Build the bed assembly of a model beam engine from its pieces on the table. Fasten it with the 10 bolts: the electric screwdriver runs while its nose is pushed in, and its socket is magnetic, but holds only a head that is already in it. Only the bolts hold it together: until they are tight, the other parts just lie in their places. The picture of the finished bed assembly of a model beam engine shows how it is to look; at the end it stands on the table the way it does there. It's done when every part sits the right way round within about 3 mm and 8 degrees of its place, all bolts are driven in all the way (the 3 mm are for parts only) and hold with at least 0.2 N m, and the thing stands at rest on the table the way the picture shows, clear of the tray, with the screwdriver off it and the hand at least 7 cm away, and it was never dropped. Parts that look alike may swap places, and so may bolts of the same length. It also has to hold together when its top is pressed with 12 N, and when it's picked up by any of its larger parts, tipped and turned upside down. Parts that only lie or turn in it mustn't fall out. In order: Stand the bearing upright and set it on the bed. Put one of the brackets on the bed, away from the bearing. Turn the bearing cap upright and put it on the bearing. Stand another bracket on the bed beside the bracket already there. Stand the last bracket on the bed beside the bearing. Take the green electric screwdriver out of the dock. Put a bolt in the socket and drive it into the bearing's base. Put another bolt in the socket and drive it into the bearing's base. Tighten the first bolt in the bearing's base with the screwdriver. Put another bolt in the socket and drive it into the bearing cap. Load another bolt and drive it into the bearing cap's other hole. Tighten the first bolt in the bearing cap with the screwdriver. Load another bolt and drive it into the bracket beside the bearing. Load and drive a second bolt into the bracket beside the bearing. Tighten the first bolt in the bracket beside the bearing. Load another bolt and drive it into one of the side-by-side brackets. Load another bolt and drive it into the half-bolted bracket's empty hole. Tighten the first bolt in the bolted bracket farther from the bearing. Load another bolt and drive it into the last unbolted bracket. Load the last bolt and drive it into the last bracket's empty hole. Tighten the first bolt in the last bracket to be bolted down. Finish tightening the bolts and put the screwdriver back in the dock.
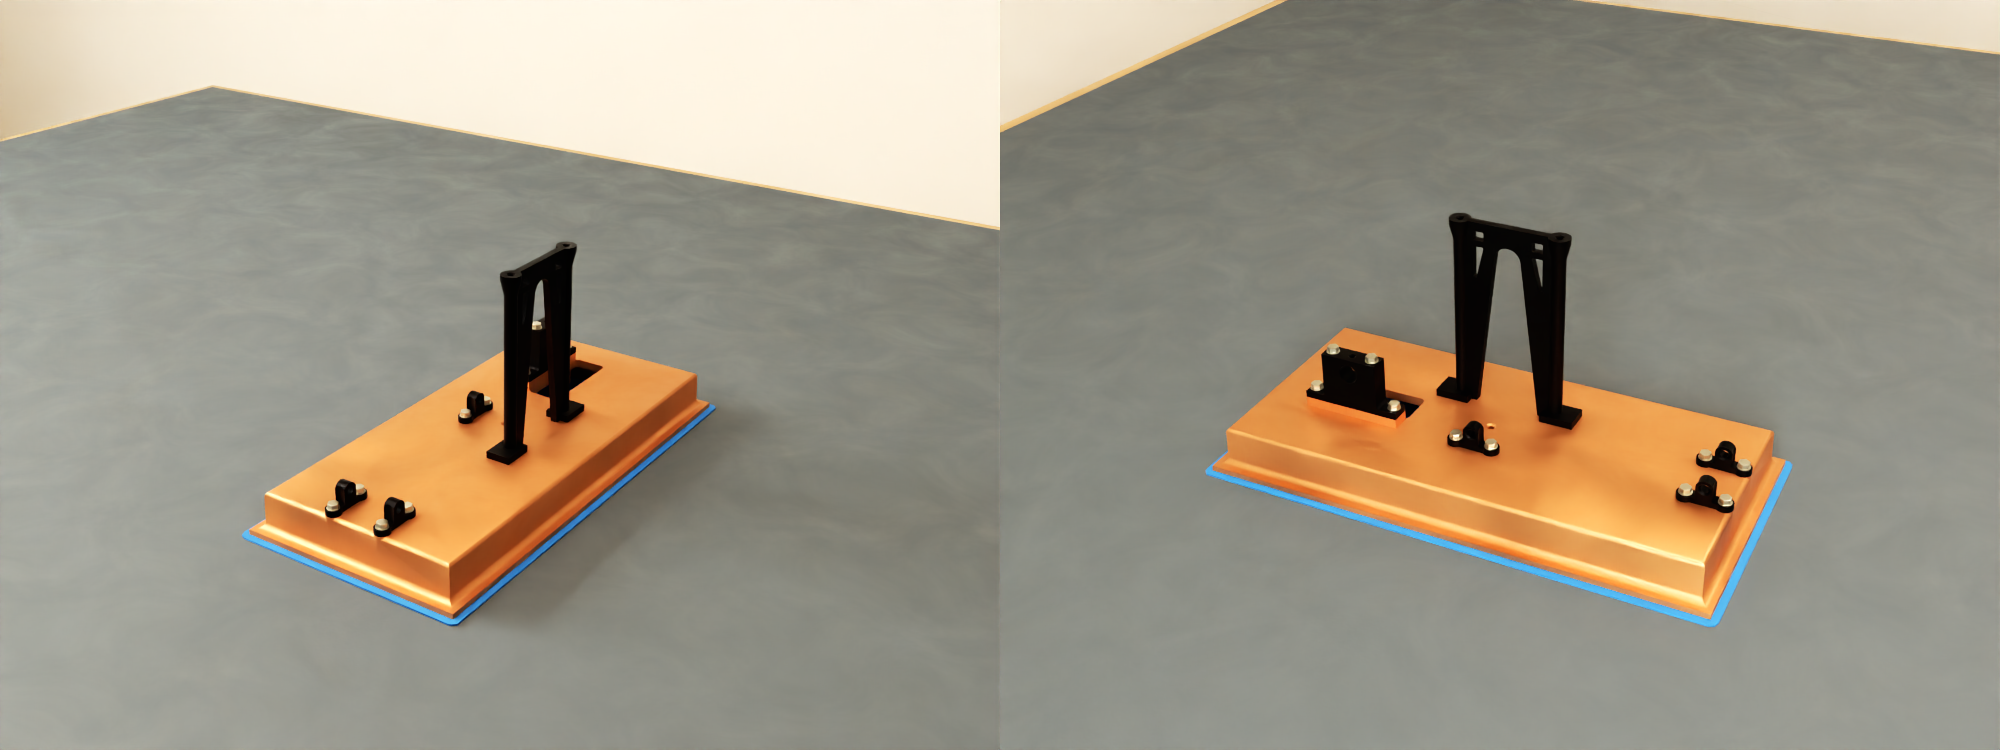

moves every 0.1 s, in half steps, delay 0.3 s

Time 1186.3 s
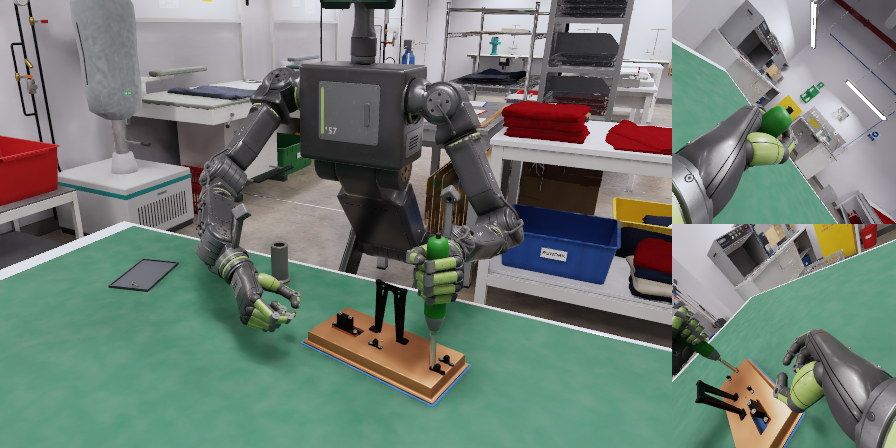C521 R484619449592538487482508402004t518533607i518561608m506544574r490540566l479539559e432590554 L525587423415495448447513584000t535437603i520464570m506465569r491469565l479470563e593611530

hold
Lm500489489
hold
hold
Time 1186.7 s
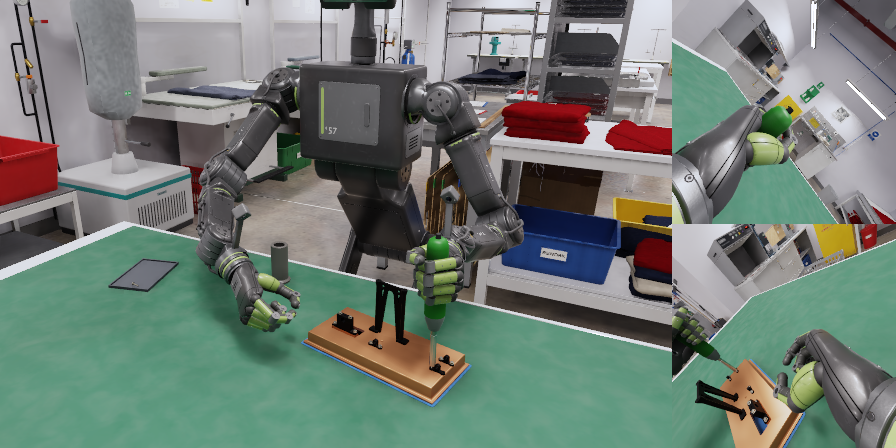C521 R484619449592538487482508402004t518533607i518561608m506544574r490540566l479539559e432590554 L525587423415495447447513584000t535437603i520464570m505465569r491469565l479470563e593611530

hold
hold
Ll499491485
hold
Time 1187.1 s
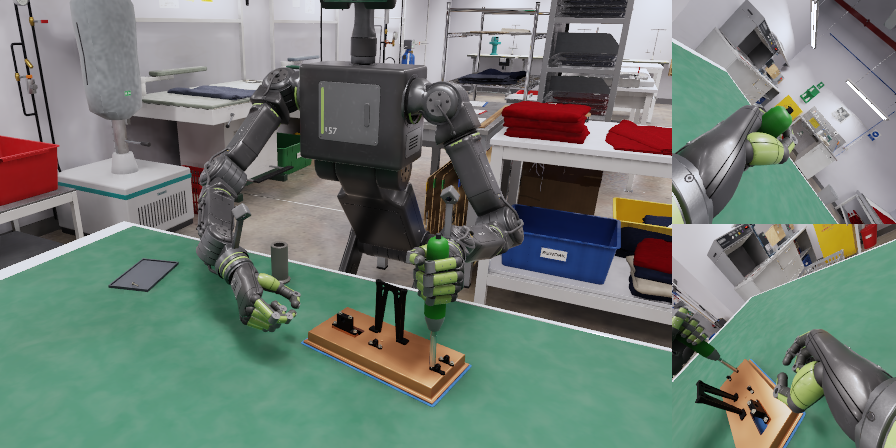C521 R484619449592538487482508402004t518533607i518561608m506544574r490540566l479539559e432590554 L525587423415495447447513584000t535437603i520464570m506465569r491469565l479470563e593611530

hold
Lm499488490
Ll500490485
hold
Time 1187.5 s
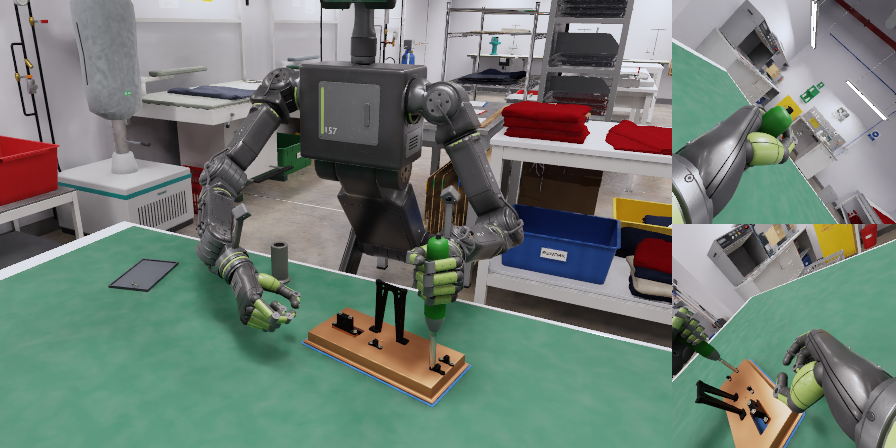C521 R484619449592538487482508402004t518533607i518561608m506544574r490540566l479539559e432590554 L525587423415495447447513584000t535437603i520464570m506466569r491469565l478470563e593611530

Lr499487489
hold
R497498504502502500500t500498500i499502500 Ll501490485
R488498510506508501500 L500498502
R477498516510514502500e452484516 L501494504
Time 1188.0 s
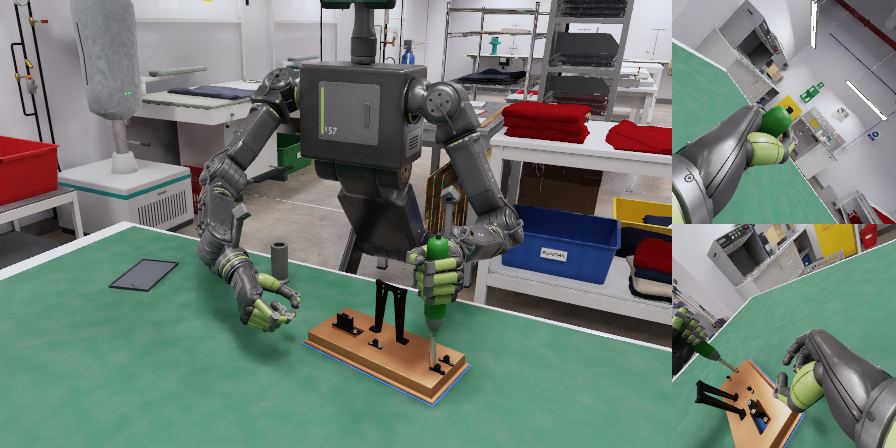C521 R484619449592538487482508402004t518533607i518561608m506544574r490540566l479539559e432590554 L525587423415495448447513584000t535437603i520464570m505465569r491469565l478470563e593611530

R469500523514520501500 L501492504
R466500528516524501500 L503492505
R466500530516524501500 L503490505
R468500529516522501500e456466516 L501488504
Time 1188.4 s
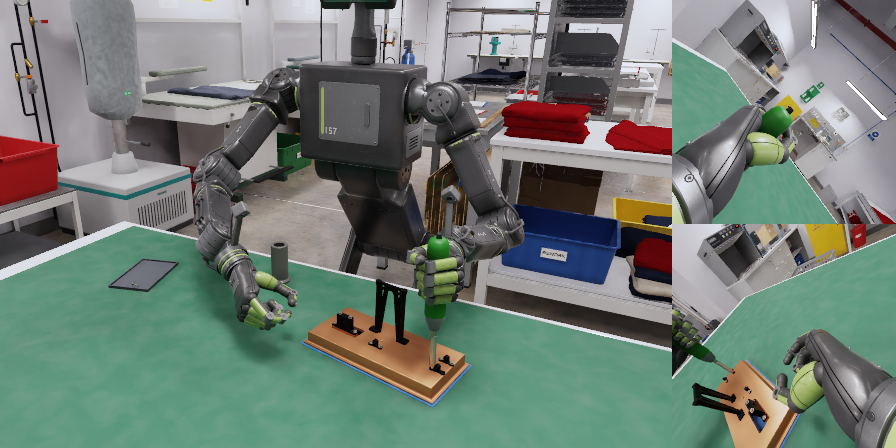C521 R481620451590540482475514404007t517531607i518563608m506544574r490540566l479539559e423586557 L525586423415495448447513584000t535437603i520464570m505465569r491469565l479470563e593611530

R472500529516522499500 L499486504
R468502533516524499500 L499482504m500488490
R461500534518528501500 L499484504
R457500533520530502500 L498484502
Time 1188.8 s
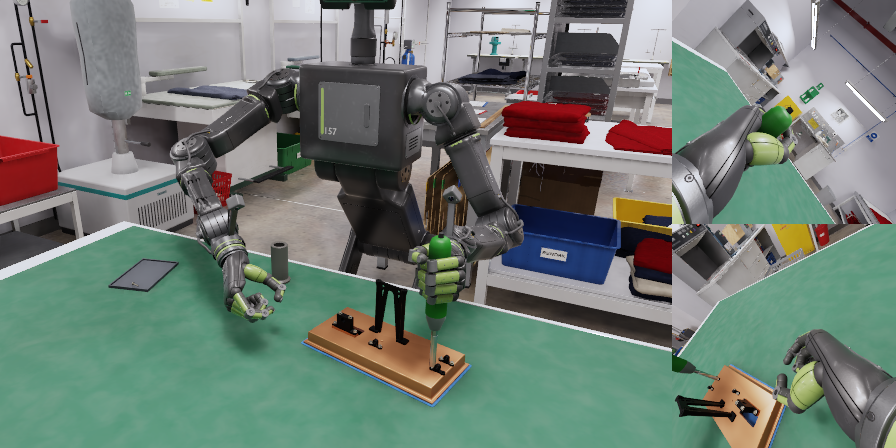C521 R474621456585544472458525413007t517531607i518563608m506544574r490540566l479539559e412579561 L526586423415493448447512584000t535437603i520464570m505465569r491469565l479470563e593611531

R455500533520532502500 L498482502
R456500531520530502500 L497480504l500491485e519482485
R458502531522530502500 L499482504
R460502531522530502500e488492512 L500486502
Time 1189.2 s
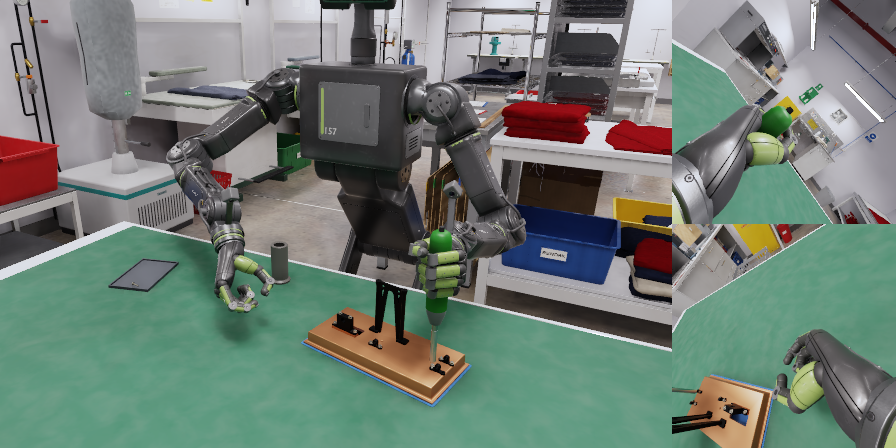C521 R466621462579548462443535426007t517531607i518563608m506544574r490540566l479539559e409583568 L526583423415493448447513584000t535437603i520464570m505465569r491469565l479470563e594610529

R459502533520530502500
R459500533520530502500
R461502536522530502500
R461502534522530502500 Lr498488489
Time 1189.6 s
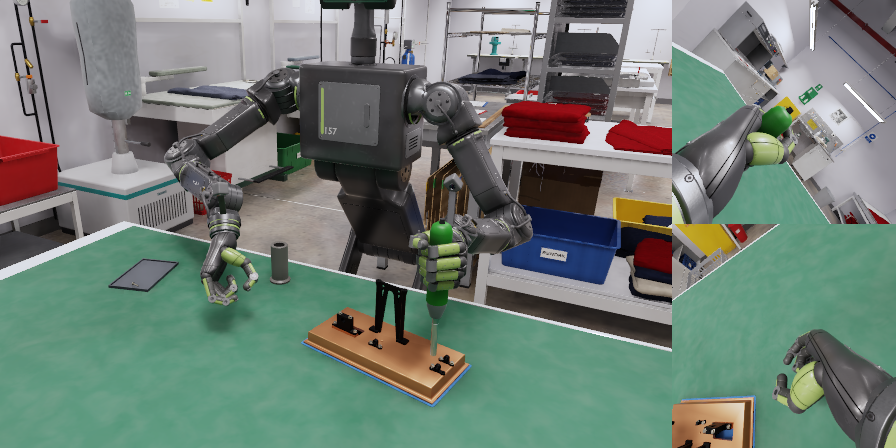C521 R456622468568556453427544448007t517531607i518563608m506544574r490540566l479539559e406583572 L526580423415493448447513584000t535437603i520464570m505465569r491469565l478470563e596608528

R460504529520528502500 L499496504
R460502529520528502500e494486497
R458502529522530502500
R458502531522530502500
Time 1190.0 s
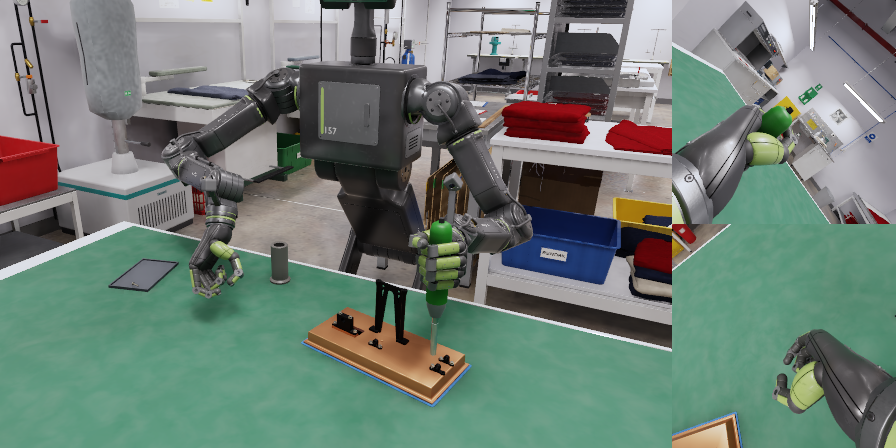C521 R446624476554566447416550477007t517531607i518563608m506544574r490540566l479539559e404582575 L526580423415493448447513584000t535437603i520464570m505465569r491469565l478470563e596608528

R459504533520530502500
R458502531520530504500
R458502529522530502500
R460500529522530502500 Lm500489489
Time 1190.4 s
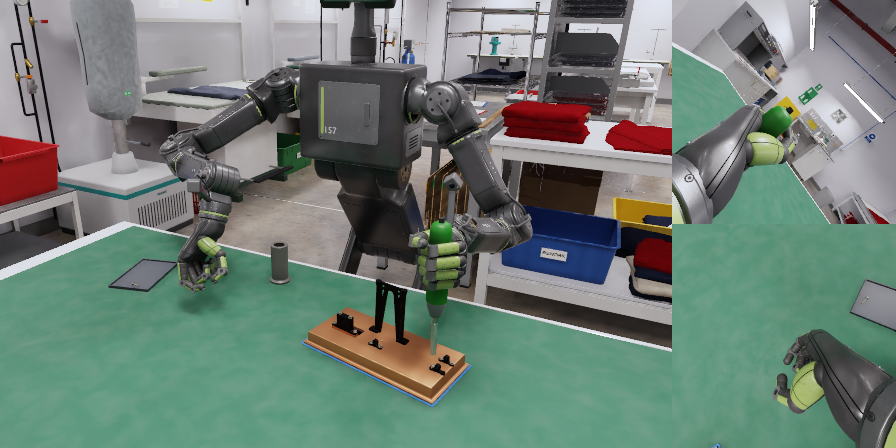C521 R436625483541575448414550505007t517531607i518563608m506544574r490540566l479539559e403580574 L526580423415493448447513584000t535437603i520464570m505465569r491469565l478470563e596608528

R460500531520530502500e498488491
R460502531520530502500
R458504531522530502500e498486489 Ll500490485
R460502529522530502500
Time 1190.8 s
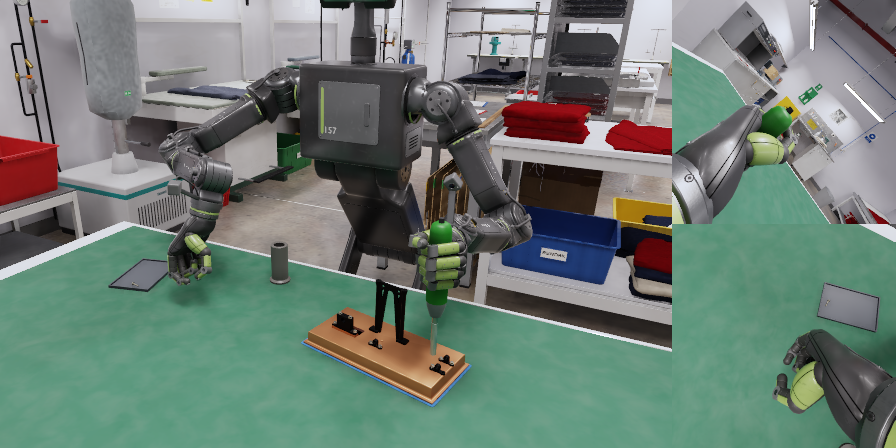C521 R428626488530583452417547529007t517531607i518563608m506544574r490540566l479539559e403579573 L526580423415493448447513584000t535437603i520464570m506465569r491469565l478470563e596608528

R460502531520530502500
R460502529520530502500 Lm500488490
R458502527522530504500
R458502527520530504500e507488485
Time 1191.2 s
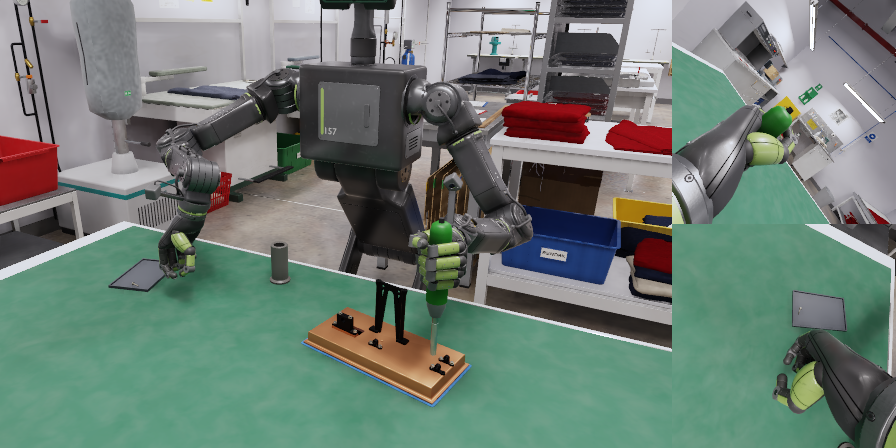C521 R417627496517591461428538557007t517531607i518563608m506544574r490540566l479539559e403576571 L526580423415493448447513584000t535437603i520464570m506466569r491469565l478470563e596608527

R458502527520530502500
R458502529520530502500
R460504529522530502500 Lr499487489
R458504529520530502500e506484481 Lm499488490
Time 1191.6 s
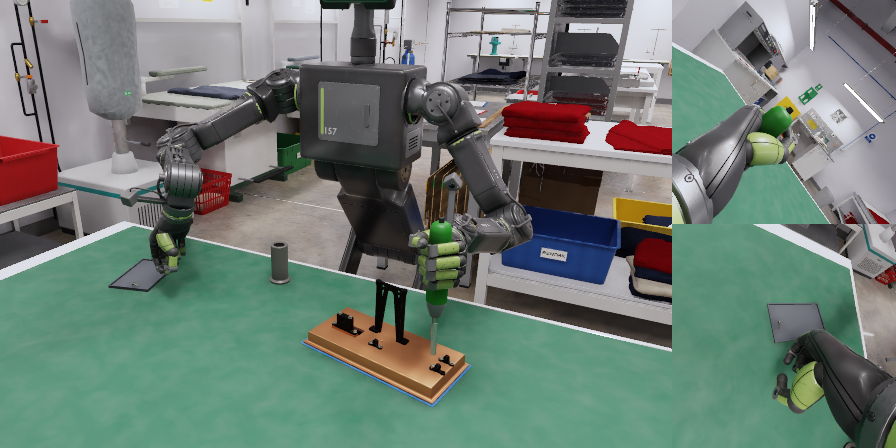C521 R408628502508596473443526578007t517531607i518563608m506544574r490540566l479539559e404574569 L526580423415493448447513584000t535437603i520464570m506465569r491469565l478470563e596607528

R458506529520530502500e502474480
R458510527520528502500e506476477
R463512524518526503500
R474516518512518502500e514496480
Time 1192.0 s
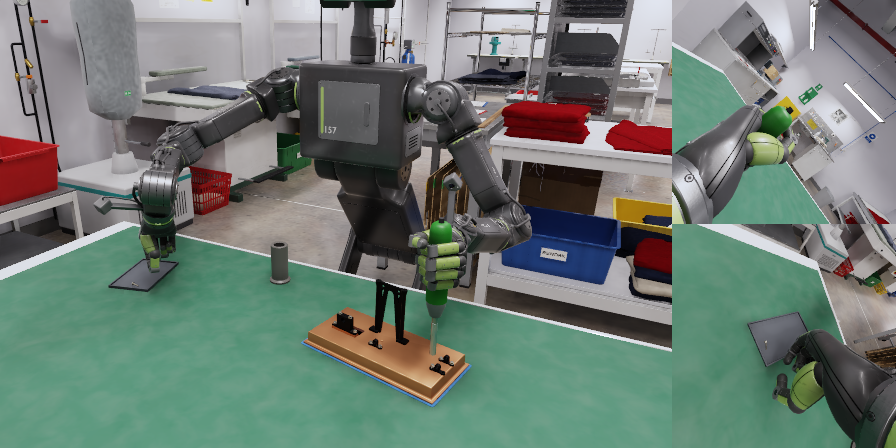C521 R400630508503599486460514591007t517531607i518563608m506544574r490540566l479539559e405573566 L526580423415493448447513584000t535437603i520464570m506465569r491469565l478470563e596607528

R488524512506508501500
R497518506
R501506504500500500500
Ll501490485
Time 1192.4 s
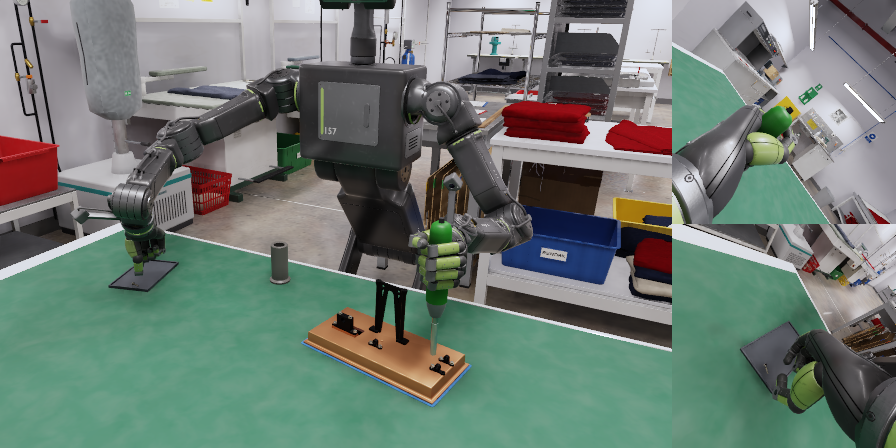C521 R392633514500600499478501598007t517531607i518563608m506544574r490540566l479539559e406570562 L526580423415493448447513584000t535437603i520464570m505465569r491469565l478470563e596608528

hold
hold
hold
hold
hold
Lm500488490
Ll500491485
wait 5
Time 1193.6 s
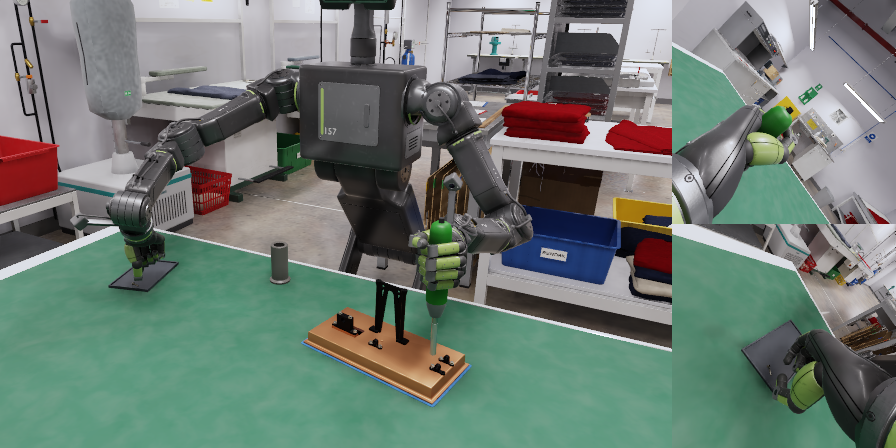C521 R391636514500600500479500598007t517531607i518563608m506544574r490540566l479539559e407570561 L526580423415493448447513584000t535437603i520464570m505465569r491469565l478470563e597608527

hold
hold
hold
Lm500489489
hold
hold
hold
hold
hold
Lm500488490
hold
hold
hold
hold
Lm499488490
Lr498488489
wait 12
Lm500488490
hold
hold
Lr499487489
hold
hold
hold
hold
hold
hold
hold
hold
Lm500489489
hold
hold
R498500502
R492506499
R486512497
R488518498 Lm500488490
R492520501
R496514501
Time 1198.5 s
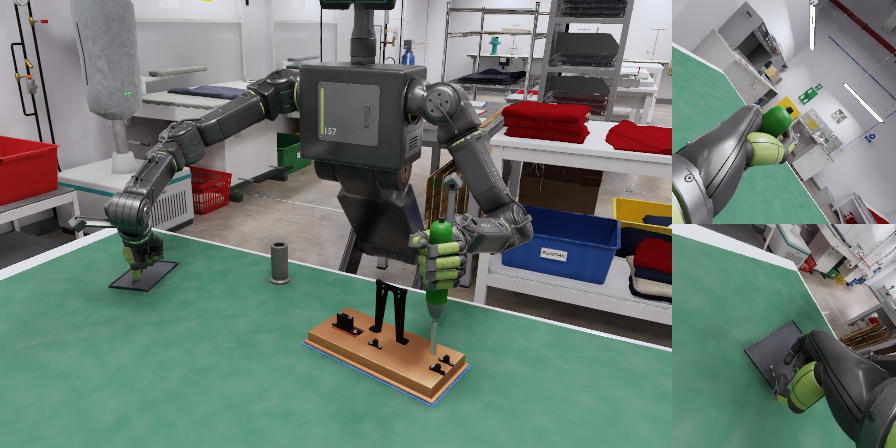C521 R390637513500600500479500598007t517531607i518563608m506544574r490540566l479539559e409571560 L526580423415493448447513584000t535437603i520464570m506466569r491469565l478470563e597608527

R500508502
hold
R499500504
Rt500505500i501494500 Lm499488490
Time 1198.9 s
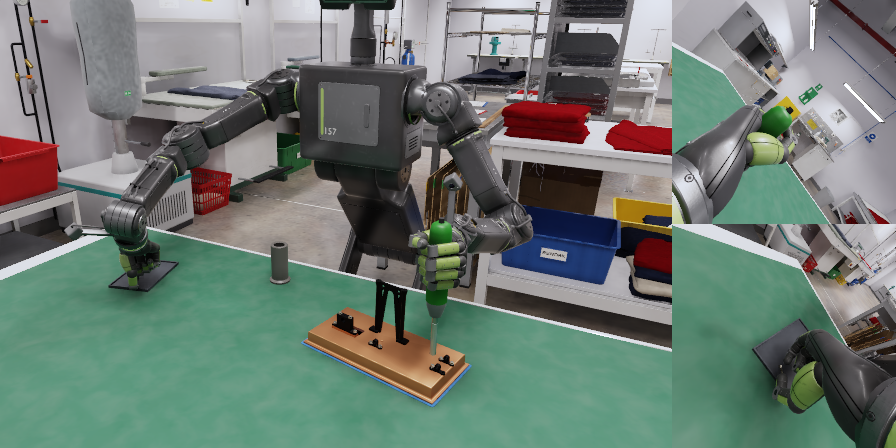C521 R389641513500600500479500598007t517531607i518563608m506544574r490540566l479539559e410572559 L526580423415493448447513584000t535437603i520464570m506465569r491469565l478470563e597608527

hold
hold
Ri501494499
Ri501494499
Rt500501500
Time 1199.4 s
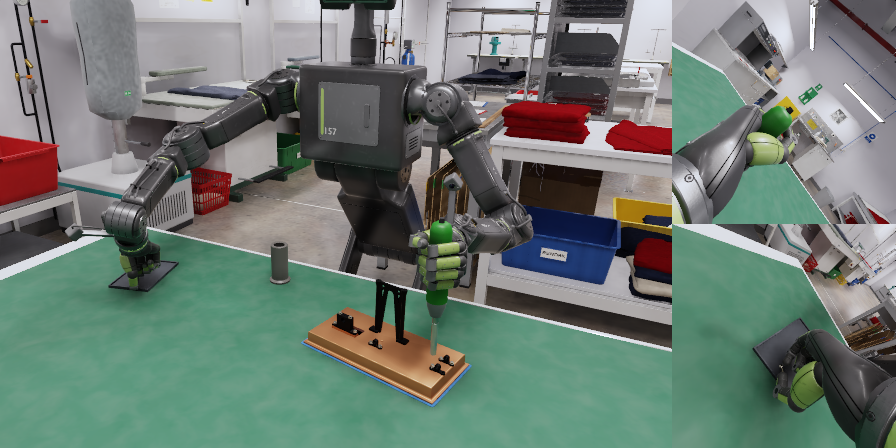C521 R389641513500600500479500598001t518535606i519558608m506544574r490540566l479539559e411572559 L526580423415493448447513584000t535437603i520464570m505465569r491469565l478470563e597608527

Rt500502500i500497500
Rt500503500
Rt500504500
hold
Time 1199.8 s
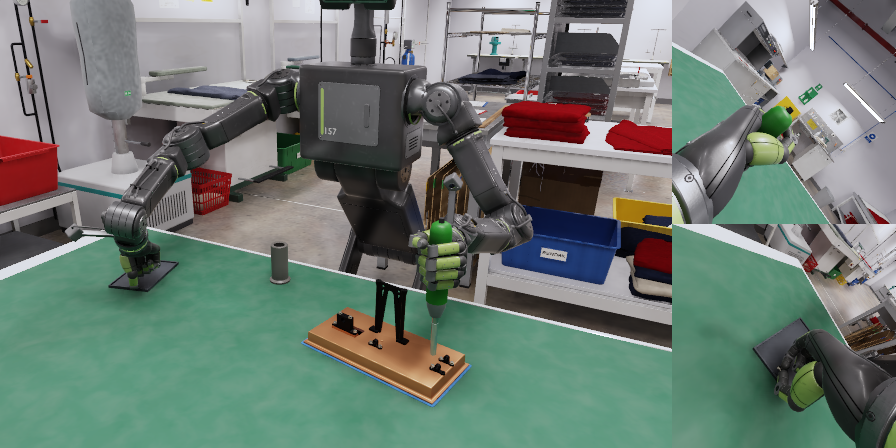C521 R389641513500600500479500598000t518537606i520552608m506544574r490540566l479539559e411572559 L526580423415493448447513584000t535437603i520464570m505465569r491469565l478470563e597608527

R500500502500498500500t500504500
R500500502500490500500t500500499i500498499
R499498504500478500500t500500499i500497498m500500498r500500498l500500498
R499498504500470500500t500500499m500500497r500500497
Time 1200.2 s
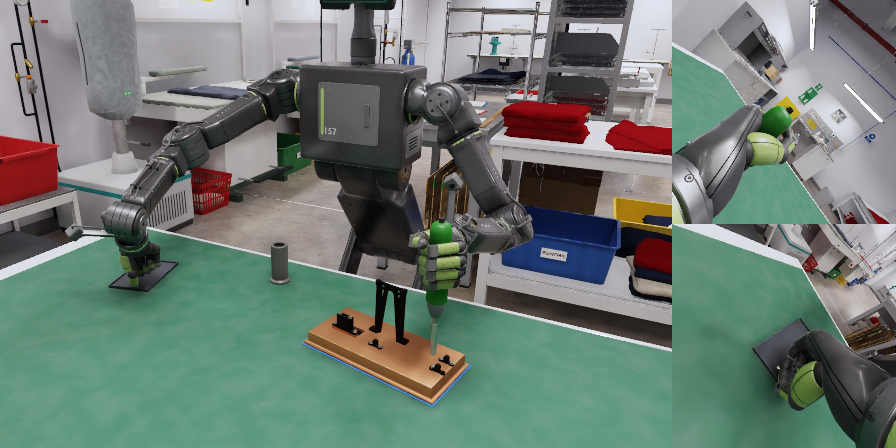C521 R389641513500600500479500598000t517540606i519552608m506544574r490540566l479539559e411572559 L526580423415493448447513584000t535437603i520464570m505465569r491469565l478470563e597608527

R499498504500466500500m500500497l501501498
R499498504500464500500m500500497r500500498l501501498
R499498506500464500500r499501498 Lm500488490
R499498504500462500500l500500499e480488519
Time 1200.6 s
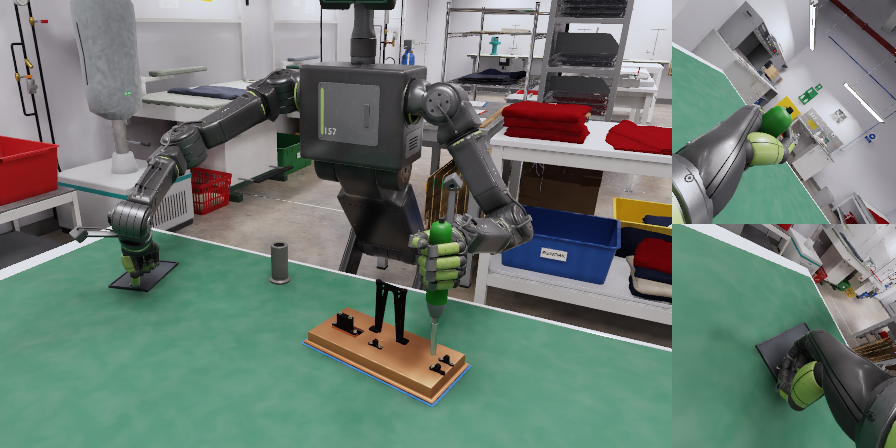C521 R388641513500600500461500592000t517539606i519551607m506544572r490540564l478539558e407572562 L526580423415493448447513584000t535437603i520464570m505465569r491469565l478470563e597608527

R499498504500462500500
R500498502500464500500
R500498502500464498500
R498498502498464500500
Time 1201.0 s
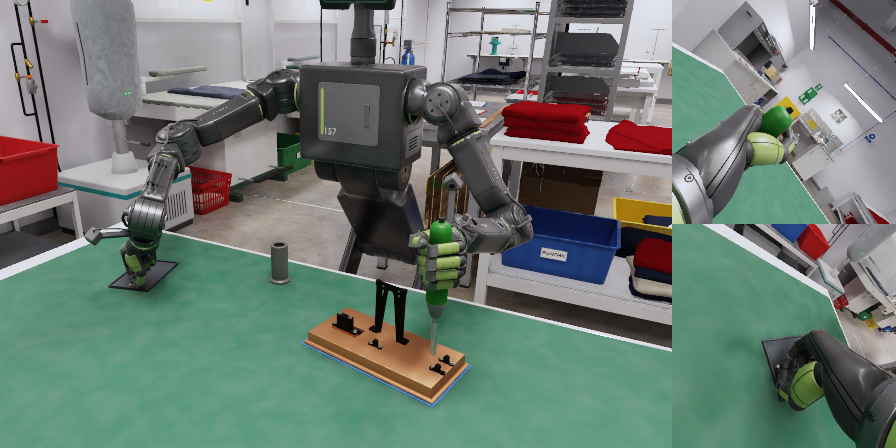C521 R388641513500600500437500577000t517539606i519551607m506544570r490541562l479540556e403570567 L526580423415493448447513584000t535437603i520464570m506465569r491469565l478470563e597608527

R499498504498464500500
R499496504500464500500
R498496502500464500500
R500498502500464500500
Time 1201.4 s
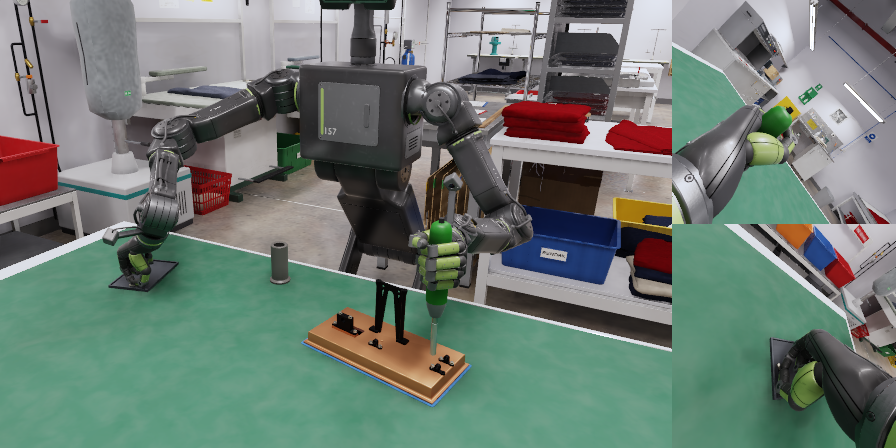C521 R388641513500600500418500557000t517539606i519551607m506544570r490541562l479540556e399569572 L526580423415493448447513584000t535437603i520464570m506465569r491469565l478470563e597608527

R499500504500464500500e484486521 Lm500489489r498488489
R497498504500464500500
R500498502498466500500
R500498502498472500500
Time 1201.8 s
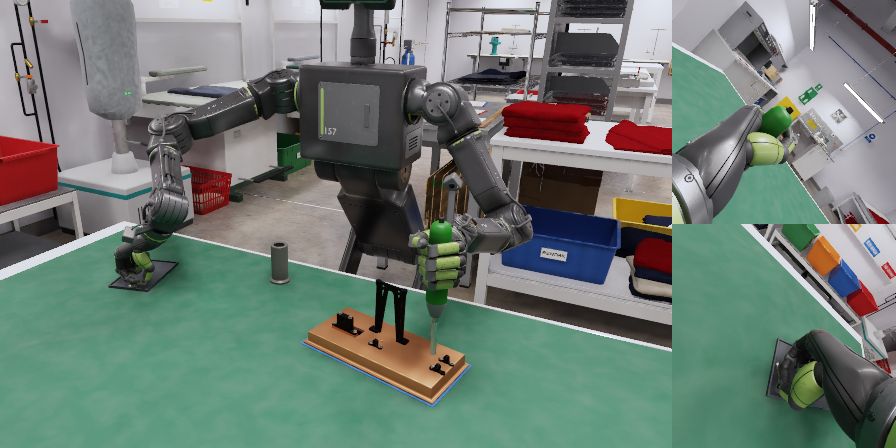C521 R388641514500600500405500532000t517539606i519551607m506544570r490541562l479540556e396567577 L526580423415493448447513584000t535437603i520464570m506465569r491469565l478470563e596608527

R497498504500478500500
R500498502500488500500 Ll501490485
Lm500488490
Rt501500500i500501500m500500501r500500501
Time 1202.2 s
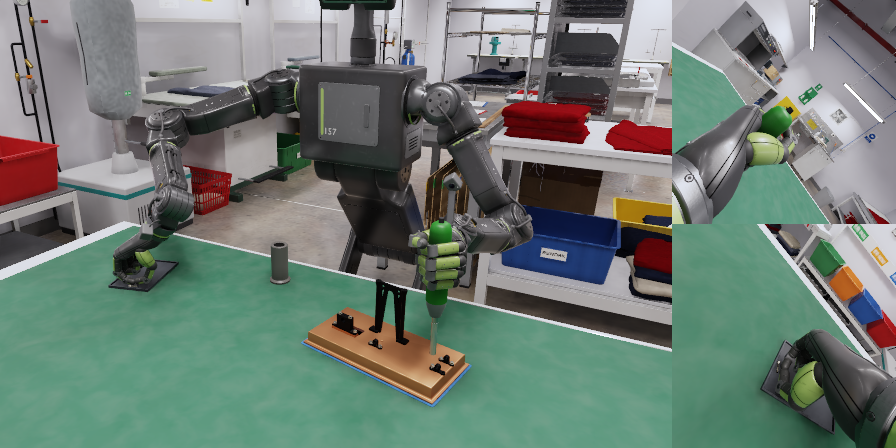C521 R388641514500600500401500510000t517539606i519551607m506544570r490541562l479540556e393565581 L525580424415493448447513584000t535437603i520464570m506466569r491469565l478470563e597608527

Rt500497500i499505500m500500502r500500502l500500502
Rt500495501i499508500l500499503
Rt500495501i499507500m500500502r500500502
Rm500500502r500500502l500500502
Rm500500502 Lm499488490l500491485
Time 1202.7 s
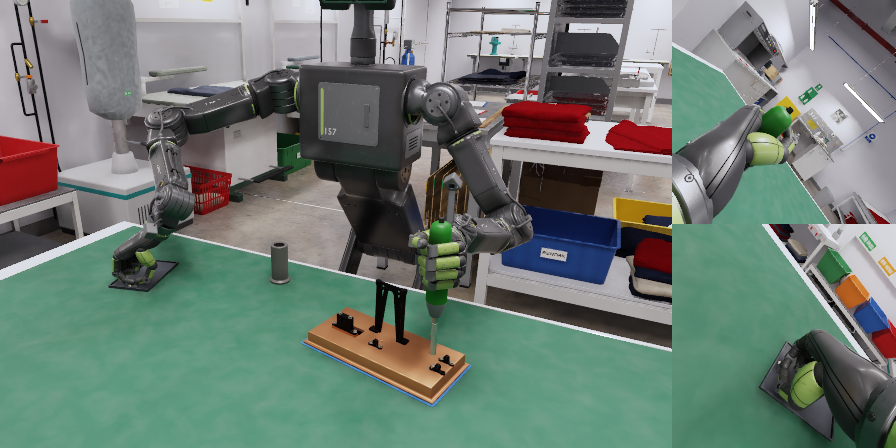C521 R388641514500600500400500505000t518539606i519553608m506544570r490541563l479540556e393565582 L525580423415493448447513584000t535437603i520464570m506465569r491469565l479470563e597608527

Ri500501500m500500502r500499501
R500496502r500499501
R500488502
R500480502 Lr499487489
R501476506
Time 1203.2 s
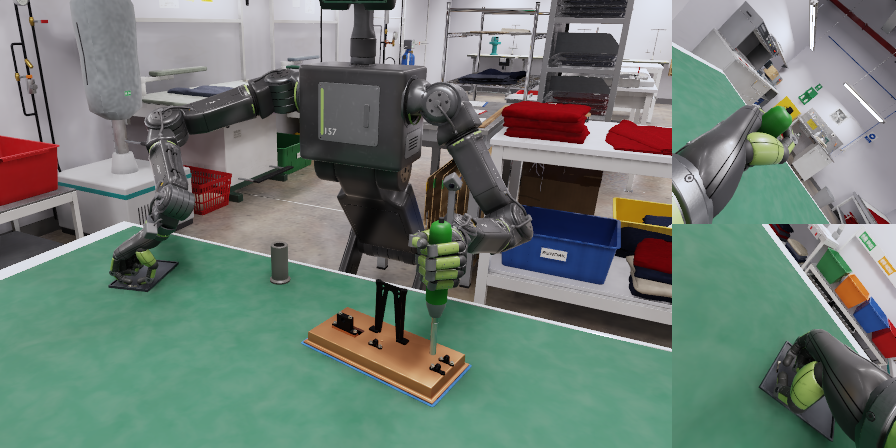C521 R388641514500600500400500505003t518534607i518560608m506544574r490541565l478539560e393565582 L525580423415493448447513584000t535437603i520464570m505465569r491469565l478470563e597608527

R502474513
R501480514
R500486512
R501492506
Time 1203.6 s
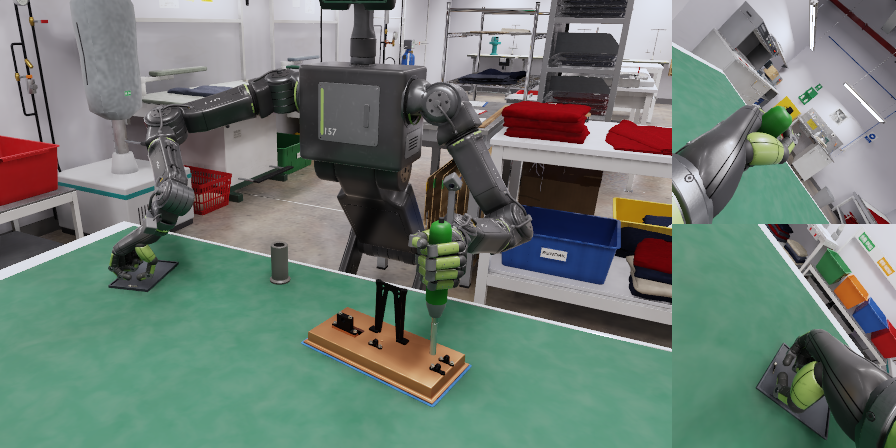C521 R388638514500600500400500505003t518534607i518560608m506544574r490540566l478539560e392564583 L525580423415493448447513584000t535437603i520464570m505465569r491469565l478470563e597608527

hold
hold
hold
hold
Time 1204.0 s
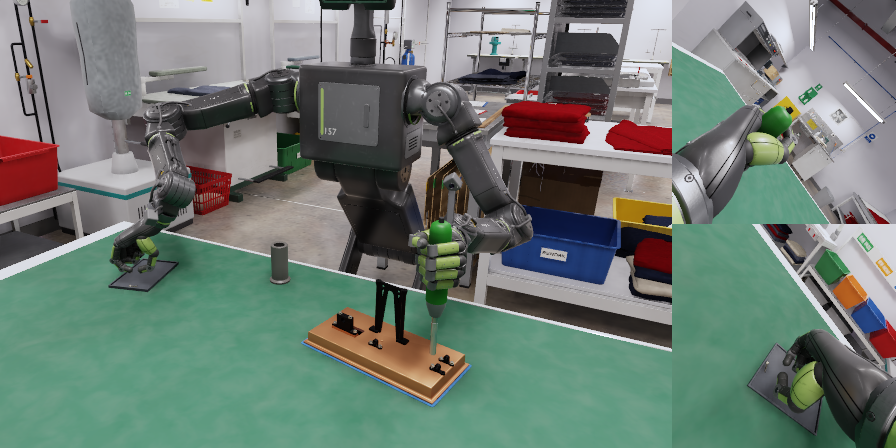C521 R388635516500600500400500505003t518534607i518560608m506544574r490540566l478539560e391562585 L525580423415493448447513584000t535437603i520464570m505465569r491469565l478470563e597608527

Lm500488490
hold
hold
hold
hold
Li501492486
hold
hold
hold
hold
Lm500489489
hold
hold
hold
hold
hold
Lm500488490
hold
hold
hold
hold
hold
Lm499488490
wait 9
R502498502500510500500
R502498502500520500500
R502498500500526500500e511502476
R502498498500532500500
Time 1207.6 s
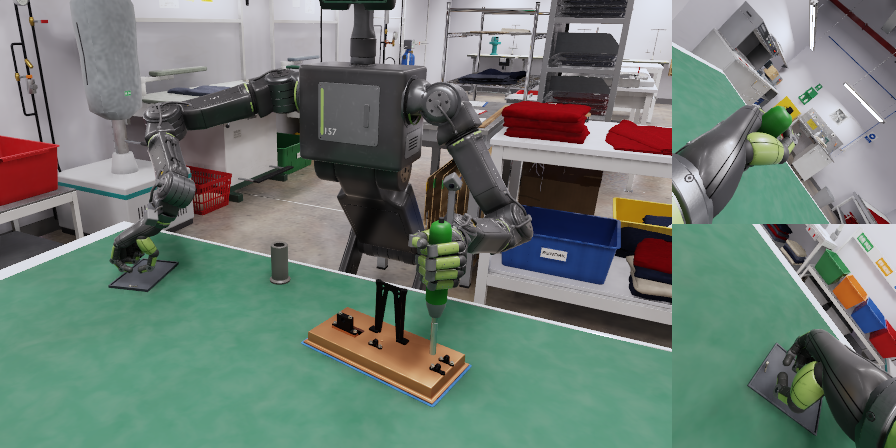C521 R388635516500600500400500508003t518534607i518560608m506544574r490540566l478539560e391563584 L525580424415493448447513584000t535437603i520464570m505465569r491469565l478470563e597608527

R503498496500534500500
R502500498500536500500
R502498498500536500500
R504500499500534500500 Lm500489489
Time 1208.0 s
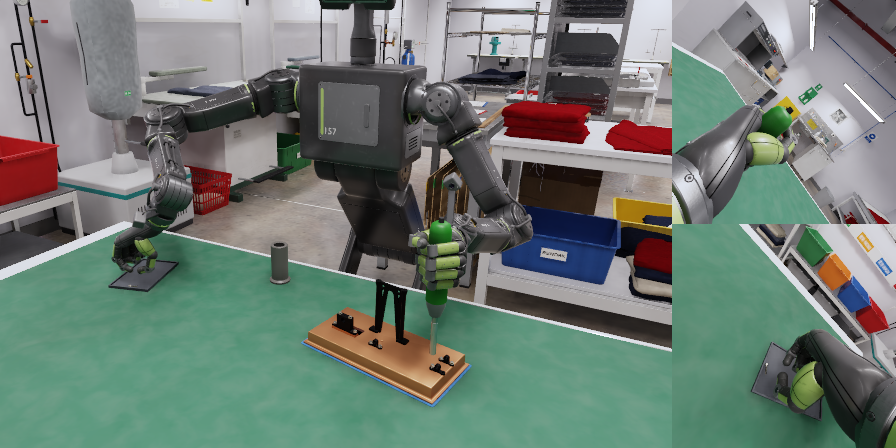C521 R388635515500600500405500531003t518534607i518560608m506544574r490540566l478539560e394564579 L525580423415493448447513584000t535437603i520464570m505465569r491469565l478470563e596608527

R502500498500534500500
R502500498500534500500
R503498496500534500500
R502498498500534500500e519502473 Lm500488490
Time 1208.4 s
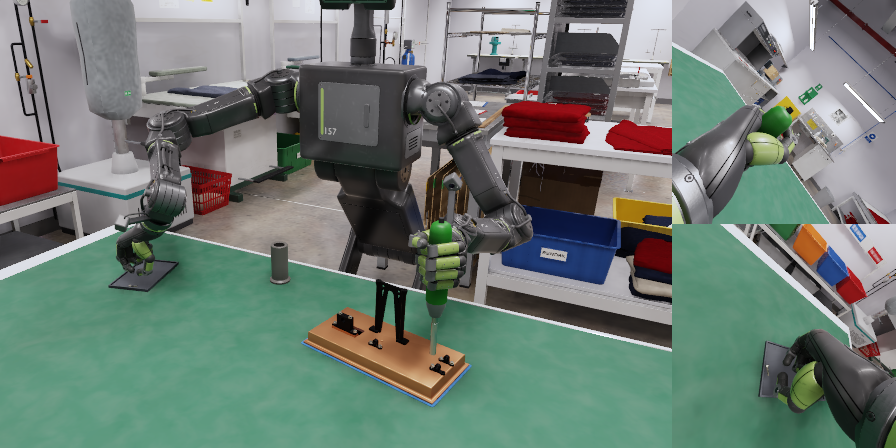C521 R389635515500600500415500552003t518534607i518560608m506544574r490540566l478539560e397566574 L525580423415493448447513584000t535437603i520464570m505465569r491469565l478470563e596608527

R502498498500534500500
R502498498500534500500 Lr498488489
R504500499500536500500
R504498499500536500500
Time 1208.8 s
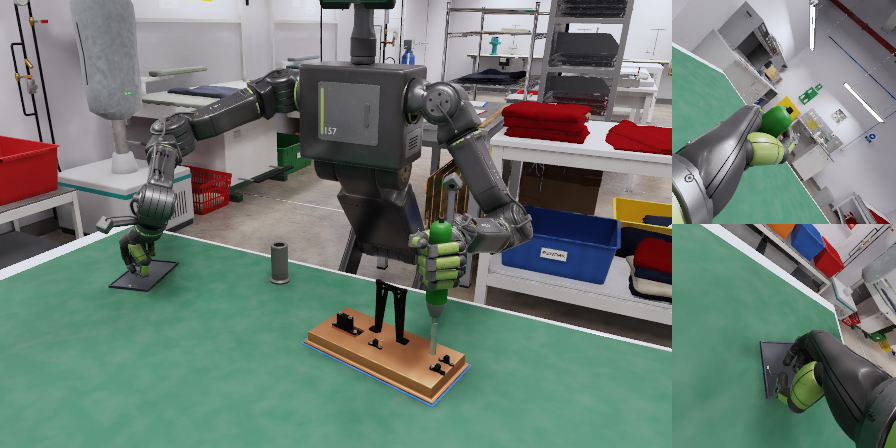C521 R390635514500600500434500575003t518534607i518560608m506544574r490540566l478539560e401568568 L525580423415493448447513584000t535437603i520464570m506465569r491469565l478470563e596608528

R502498498498534500500
R502496498498534500500
R502496498500532500500
R502498498500530500500
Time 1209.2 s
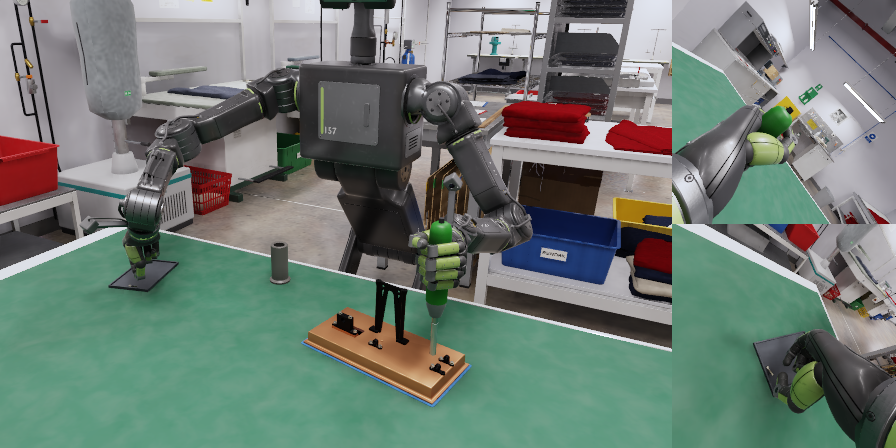C521 R390635513500600500457500590003t518534607i518560608m506544574r490540566l478539560e406569563 L526580423415493448447513584000t535437603i520464570m506465569r491469565l478470563e596608528

R500500500500524500500
R502500500500518500500
R502498502500510500500
hold
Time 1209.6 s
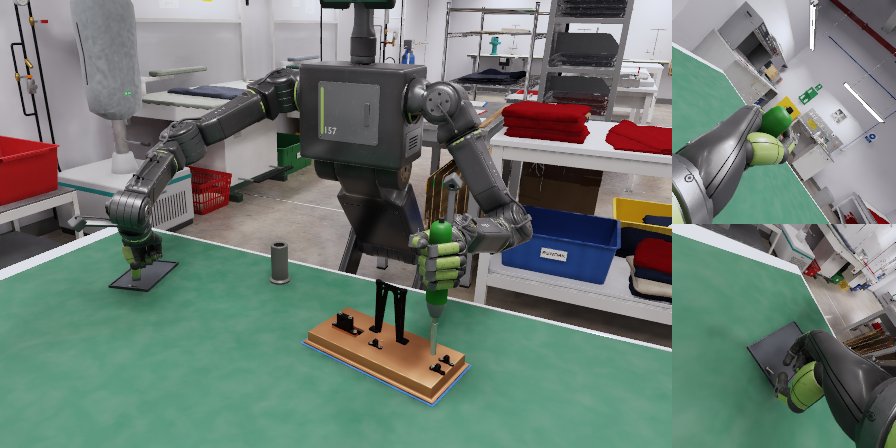C521 R391635512500600500477500597003t518534607i518560608m506544574r490540566l478539560e409570560 L526580423415493448447513584000t535437603i520464570m506465569r491469565l478470563e596608528

hold
hold
hold
R500498502
Lm499488490
Lr499487489
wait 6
R496502501
R488510498500502502500
R488516498
